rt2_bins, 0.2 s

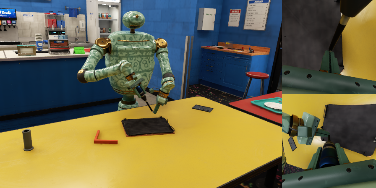R 459 -68 203, 23 49 -84, 27 -86 -43, 36. L 496 17 85, -15 -30 -94, -91 42 1, 2. Base. Camera 1794 -624 661, -88 36 -30, 37 93 3

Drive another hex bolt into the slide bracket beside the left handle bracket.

0 129 130 127 128 128 128 254 128 128 128 128 128 128 255 128 128 128
